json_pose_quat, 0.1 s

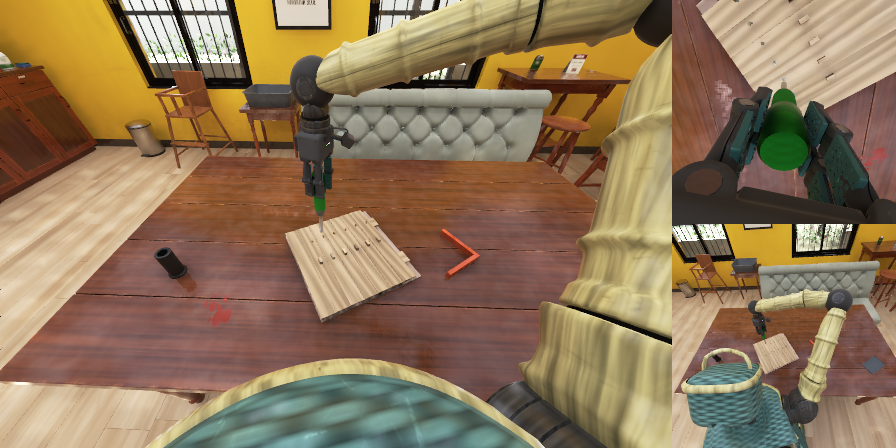R 623 -70 218, 0 1 -100, -83 56 0, 36. Base. Camera 131 -17 549, 71 -14 -69, -20 -98 0
{"arm": {"position": [0.623, -0.070, 0.218], "rotation": [0.002, -0.470, 0.883, 0.003], "gripper": 0.036}, "base": [0.000, 0.000, 0.000]}

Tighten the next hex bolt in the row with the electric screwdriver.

{"arm": {"position": [0.622, -0.071, 0.217], "rotation": [0.002, -0.424, 0.906, 0.003], "gripper": 0.000}}
